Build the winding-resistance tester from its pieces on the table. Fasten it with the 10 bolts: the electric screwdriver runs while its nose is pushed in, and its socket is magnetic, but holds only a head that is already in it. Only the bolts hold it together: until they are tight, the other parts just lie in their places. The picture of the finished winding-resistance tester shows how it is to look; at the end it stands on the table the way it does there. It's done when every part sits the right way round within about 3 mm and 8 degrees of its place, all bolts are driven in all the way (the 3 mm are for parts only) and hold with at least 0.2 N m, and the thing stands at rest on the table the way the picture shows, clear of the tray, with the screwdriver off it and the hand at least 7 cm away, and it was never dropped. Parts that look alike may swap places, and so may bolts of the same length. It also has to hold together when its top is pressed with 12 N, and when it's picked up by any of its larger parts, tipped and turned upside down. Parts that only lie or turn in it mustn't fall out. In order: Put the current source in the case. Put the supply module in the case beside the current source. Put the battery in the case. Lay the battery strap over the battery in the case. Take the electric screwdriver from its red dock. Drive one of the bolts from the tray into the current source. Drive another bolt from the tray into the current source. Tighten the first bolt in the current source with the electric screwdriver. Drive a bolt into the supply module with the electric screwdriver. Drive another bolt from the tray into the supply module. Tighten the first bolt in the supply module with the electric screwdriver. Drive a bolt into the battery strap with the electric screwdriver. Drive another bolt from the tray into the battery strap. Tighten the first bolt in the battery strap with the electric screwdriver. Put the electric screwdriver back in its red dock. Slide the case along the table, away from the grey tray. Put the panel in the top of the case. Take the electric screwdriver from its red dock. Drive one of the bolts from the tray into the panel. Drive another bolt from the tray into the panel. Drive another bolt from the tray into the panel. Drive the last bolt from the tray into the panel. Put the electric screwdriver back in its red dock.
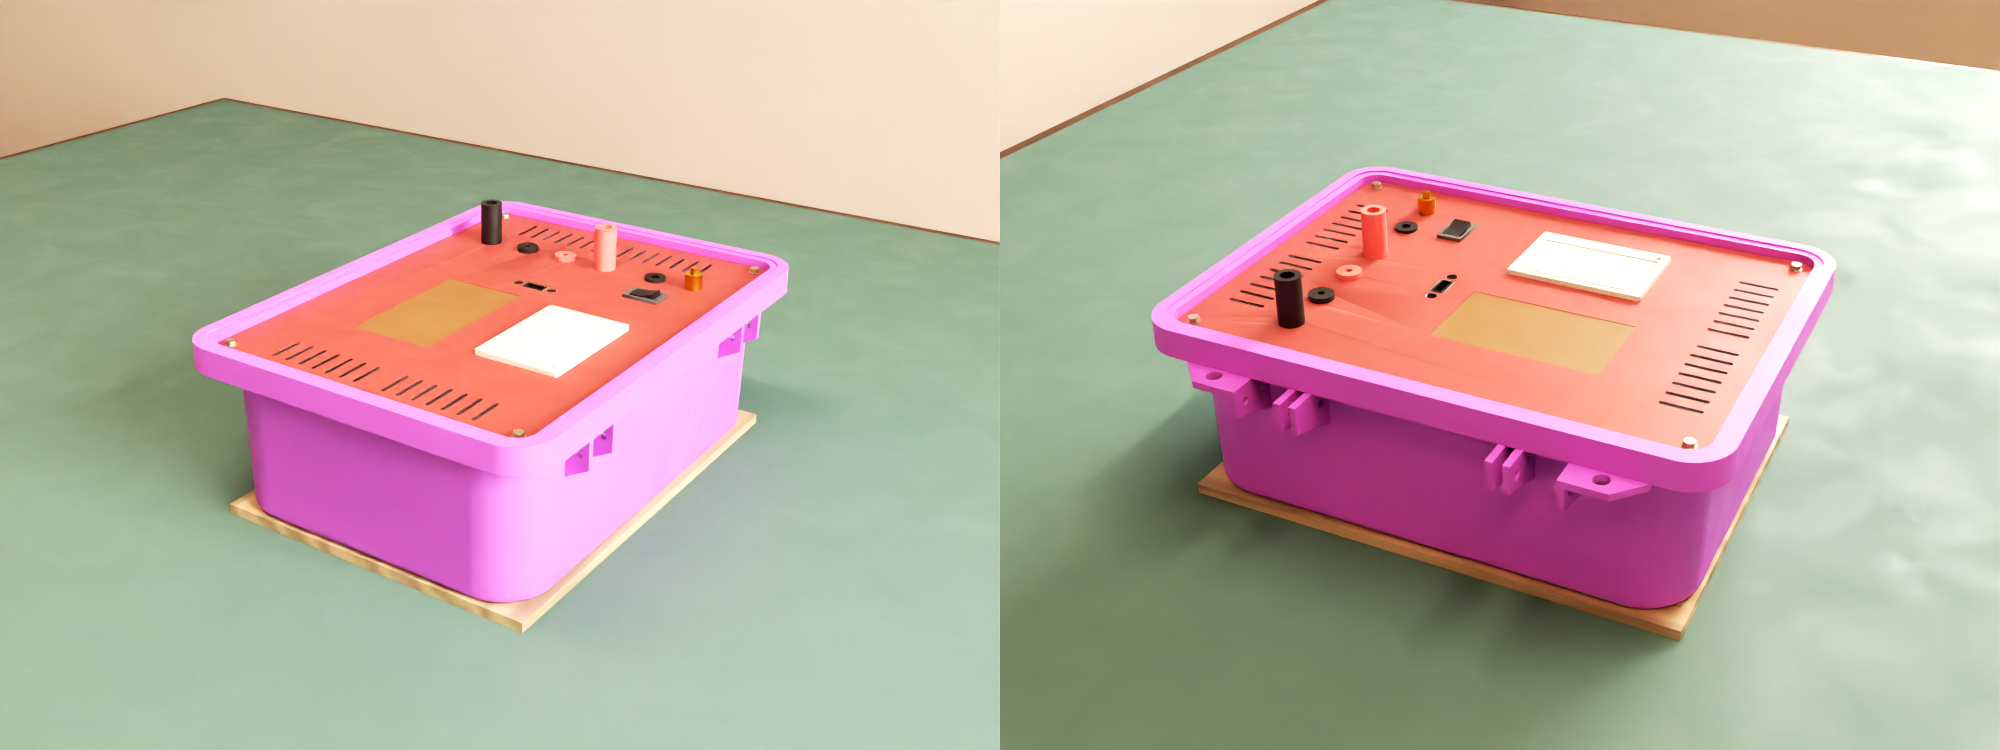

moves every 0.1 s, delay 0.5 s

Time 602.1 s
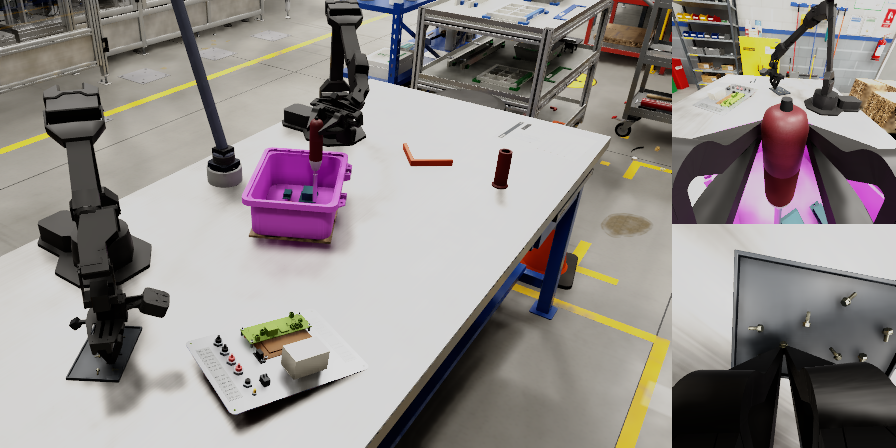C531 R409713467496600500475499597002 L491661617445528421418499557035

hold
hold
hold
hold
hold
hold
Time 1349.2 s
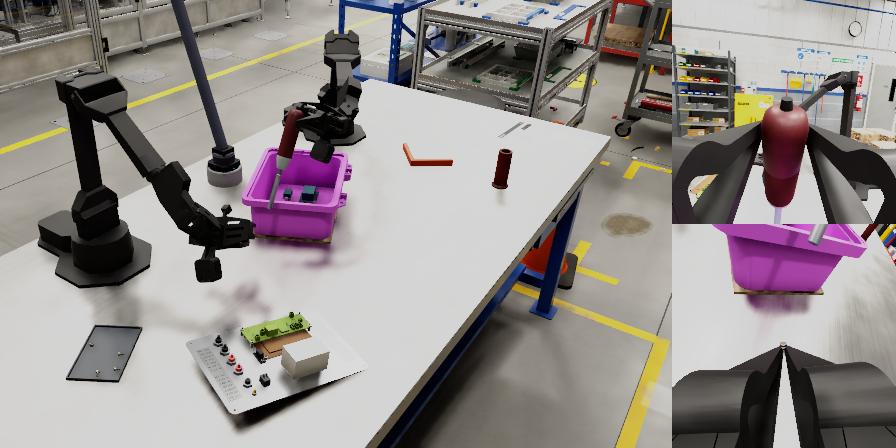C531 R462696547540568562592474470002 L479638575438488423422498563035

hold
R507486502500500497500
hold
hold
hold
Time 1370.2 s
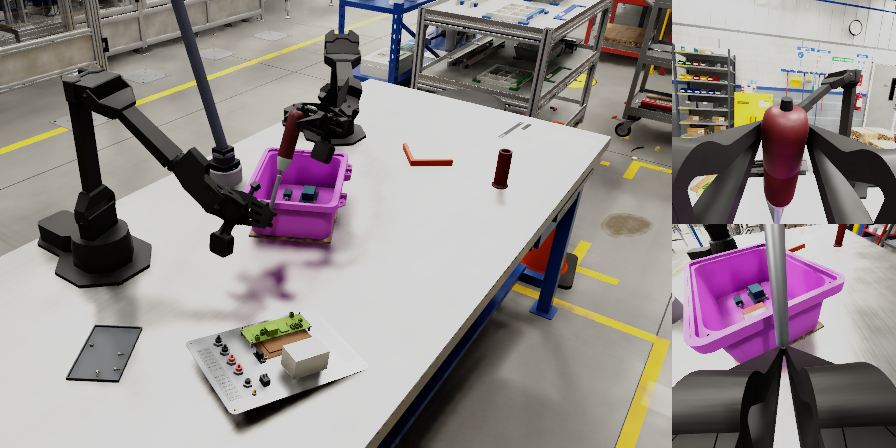C531 R471687563539558571586504449002 L479639575438488422422498563035

hold
hold
R508479504
hold
hold
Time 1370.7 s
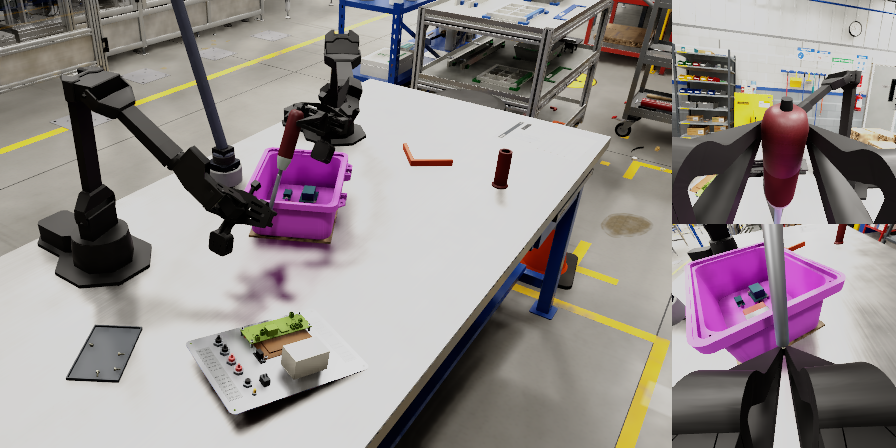C531 R471687563539559571586506449002 L479638575438488422422498563035

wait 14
R507480504
hold
hold
R508478504
R508477505
R508476505
R508475505
R508474505
R509473506
hold
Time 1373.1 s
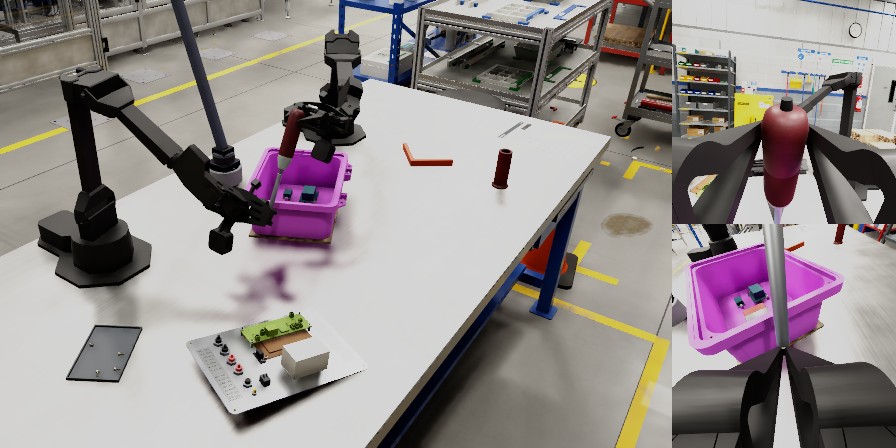C531 R471686563539559571586506448002 L479638575438487422422497563035

hold
R508476506
hold
hold
L496483504
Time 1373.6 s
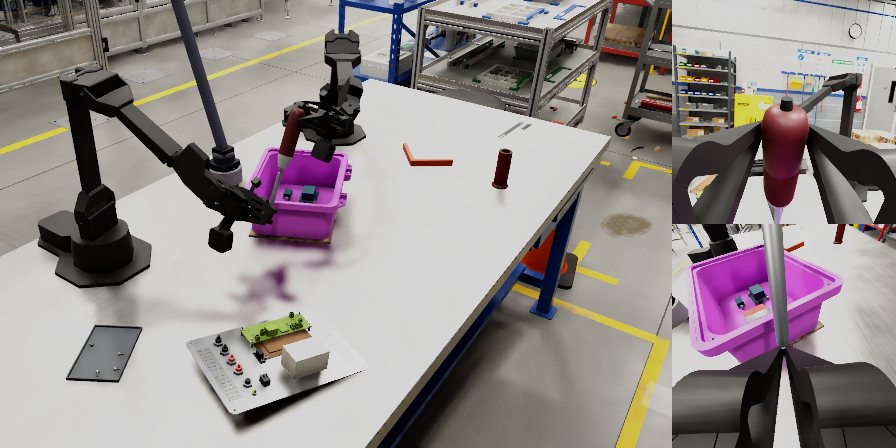C531 R471685563538560570585506448002 L480637575438487422422497563035

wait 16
R508476506
hold
R508475507
R508474507
hold
R508474507
hold
hold
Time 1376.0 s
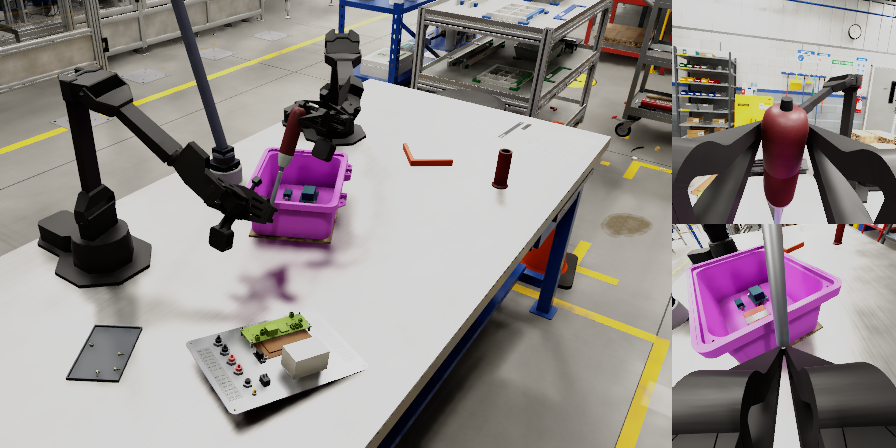C531 R472685563538560570585506448002 L480637575438486422422497563035

hold
hold
hold
hold
hold
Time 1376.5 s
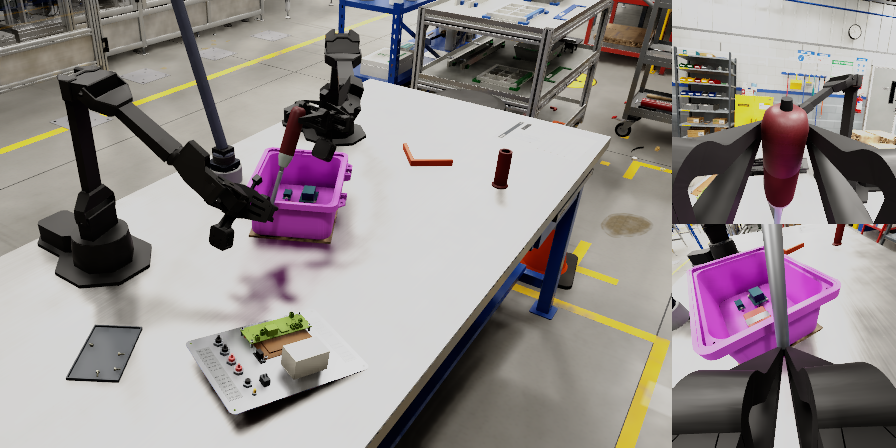C531 R472684563538560570585506448001 L480637575438486422422498562035

hold
hold
hold
hold
hold
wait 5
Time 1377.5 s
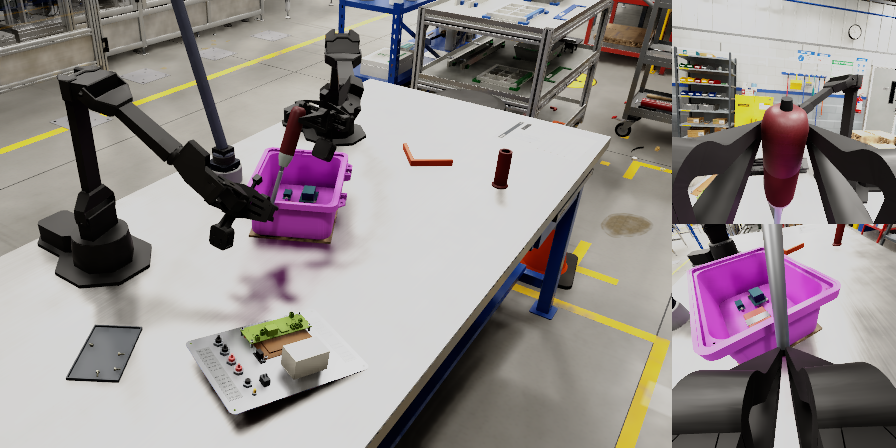C531 R472684563538560570585506448001 L480637575438486422422498562035

hold
hold
hold
R507478506501499494517
R505483505501500495500
R503489502500500497500
R502492501
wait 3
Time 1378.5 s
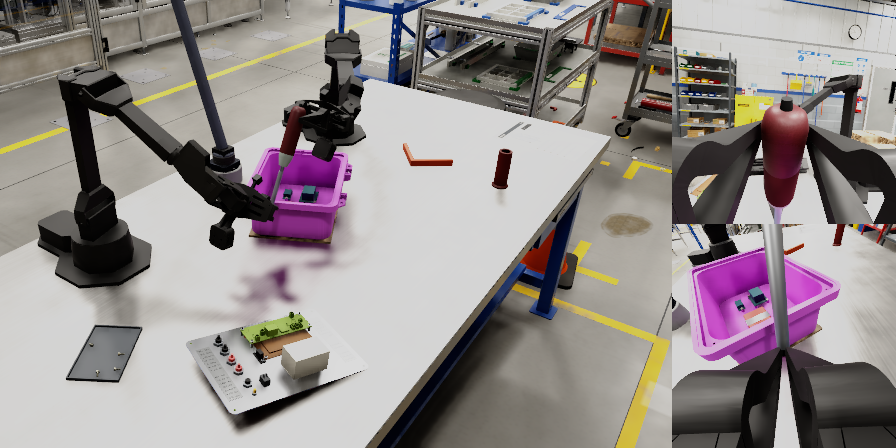C531 R472684563538560570585506448005 L480637575438486422422497562035

hold
hold
hold
hold
hold
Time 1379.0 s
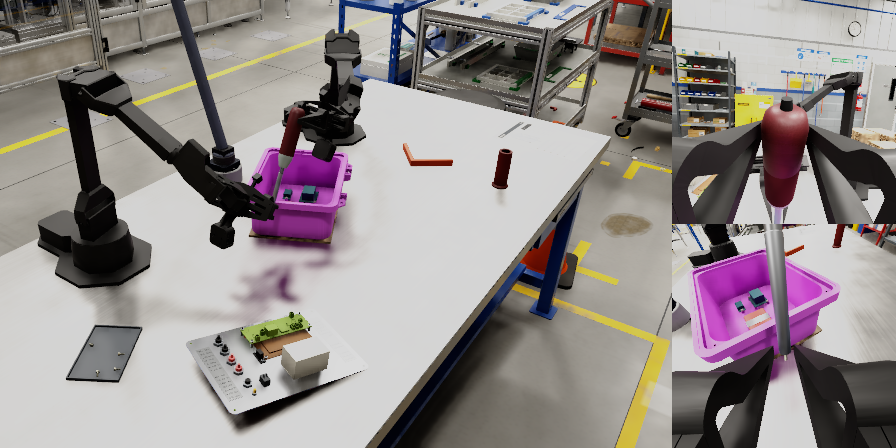C531 R472683563539560570585505448018 L480637575438488423422499563035

hold
hold
hold
hold
hold
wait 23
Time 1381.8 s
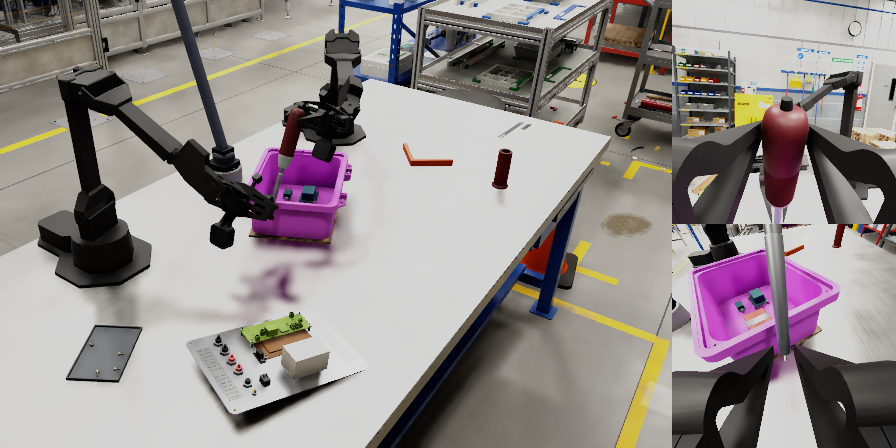C531 R472683563539560570585505448018 L479637575438488423422499563035

hold
hold
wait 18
R502492498 L498477504
R502486495500501497500 L498473505495501501500
R501482491499501496500 L498471506
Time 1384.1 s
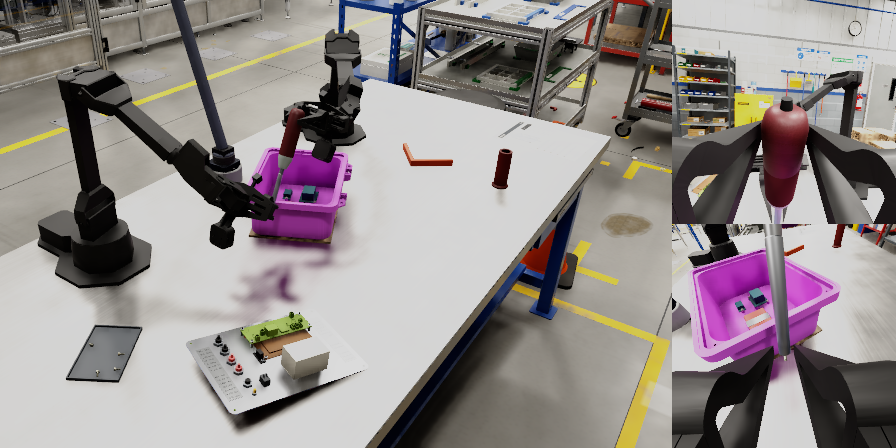C531 R472683563539560570585505448018 L479638575438488422422499563035

R498478486
R495476481497499495500 L497466508
R493475477494495494500 L493457512494501500500
R490475474488490492500 L488450520496502497500
R488477473481483489500 L481443529499504494500
R486478474475477488500 L472441540503506490500
